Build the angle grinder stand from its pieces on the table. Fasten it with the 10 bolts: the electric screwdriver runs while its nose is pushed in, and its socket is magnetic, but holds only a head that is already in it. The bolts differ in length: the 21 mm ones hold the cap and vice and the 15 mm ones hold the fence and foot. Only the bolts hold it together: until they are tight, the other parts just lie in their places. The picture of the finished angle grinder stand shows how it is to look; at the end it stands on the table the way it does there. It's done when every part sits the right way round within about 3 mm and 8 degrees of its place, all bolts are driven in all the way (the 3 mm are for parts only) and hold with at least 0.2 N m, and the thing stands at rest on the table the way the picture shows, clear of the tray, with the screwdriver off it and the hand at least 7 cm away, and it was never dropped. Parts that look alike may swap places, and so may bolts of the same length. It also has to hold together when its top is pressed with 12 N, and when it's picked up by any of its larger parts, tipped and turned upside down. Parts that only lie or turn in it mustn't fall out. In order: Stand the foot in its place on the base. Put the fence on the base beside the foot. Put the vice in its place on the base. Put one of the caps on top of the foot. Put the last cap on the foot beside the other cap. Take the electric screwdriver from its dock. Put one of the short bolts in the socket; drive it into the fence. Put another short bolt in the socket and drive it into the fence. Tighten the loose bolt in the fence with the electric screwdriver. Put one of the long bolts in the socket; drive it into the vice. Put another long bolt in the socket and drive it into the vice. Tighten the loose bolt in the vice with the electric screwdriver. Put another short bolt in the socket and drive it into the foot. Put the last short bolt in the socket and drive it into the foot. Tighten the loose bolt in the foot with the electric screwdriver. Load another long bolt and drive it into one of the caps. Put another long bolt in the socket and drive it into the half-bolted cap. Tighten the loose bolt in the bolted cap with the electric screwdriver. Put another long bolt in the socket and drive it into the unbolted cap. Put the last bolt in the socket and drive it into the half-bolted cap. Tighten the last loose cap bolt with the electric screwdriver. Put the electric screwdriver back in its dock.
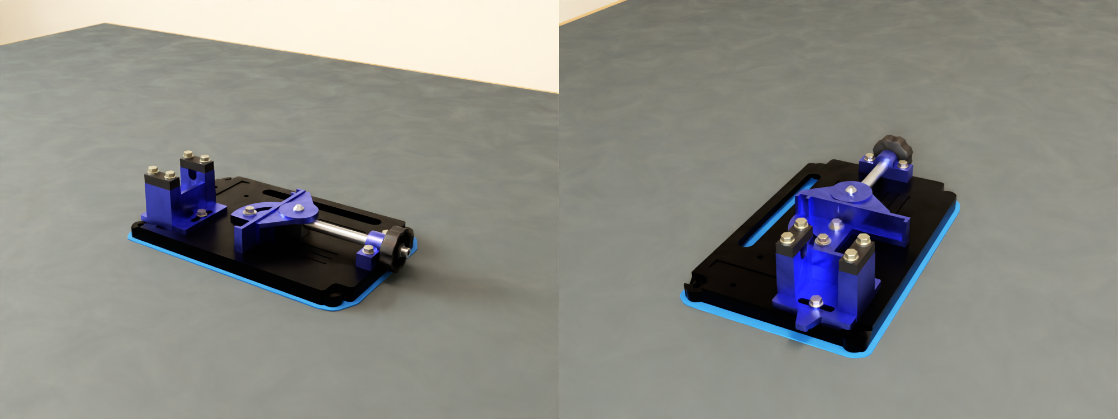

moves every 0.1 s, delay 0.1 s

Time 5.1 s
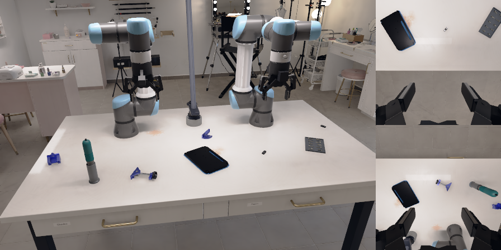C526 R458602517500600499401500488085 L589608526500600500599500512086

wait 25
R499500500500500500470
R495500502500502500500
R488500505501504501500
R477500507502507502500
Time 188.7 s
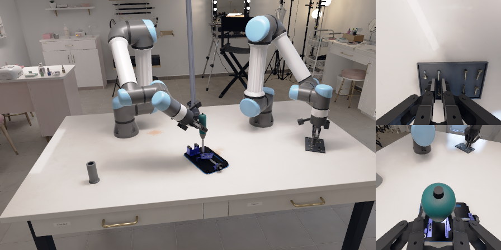C526 R517656561563567539553499415035 L663690580500600500534500594010

R500503500
R499503500
R499503500
R500502500
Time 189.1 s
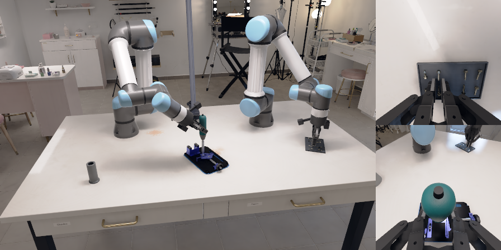C526 R517658561563567539553500415035 L663690580500600500534500594010

R500501500
R500501500
R500502499
R500502499
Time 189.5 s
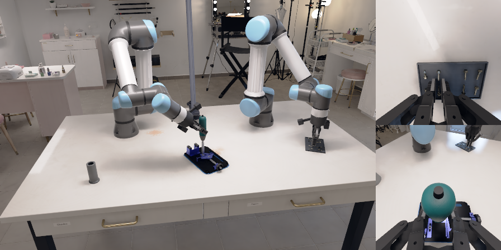C526 R517659561563567539553499415035 L663690580500600500534500594010

R500499500
hold
hold
hold
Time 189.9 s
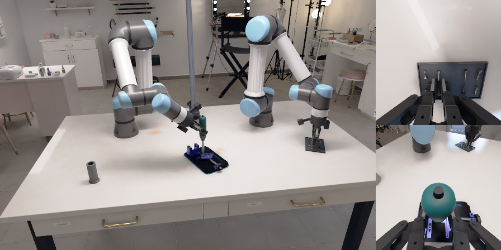C526 R517658561563567539553500415035 L663690580500600500534500594010

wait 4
R499500500
R499502500
R500504500
R500505500
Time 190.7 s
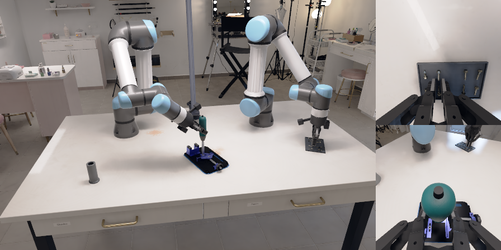C526 R517659560563567539553500415035 L663690580500600500534500594010

hold
hold
hold
R500503500
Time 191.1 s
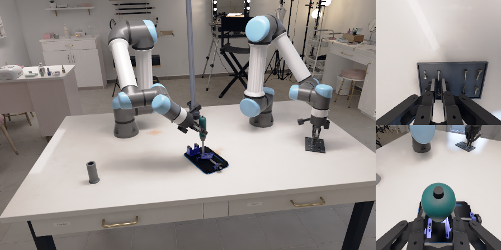C526 R517659560563567539553500415035 L663690580500600500534500594010

hold
R500504500
hold
hold
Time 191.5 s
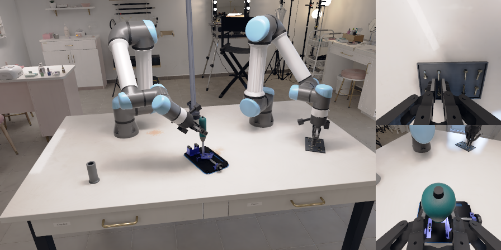C526 R517660560563567539553500415035 L663690580500600500534500594010

hold
hold
R500504501
hold
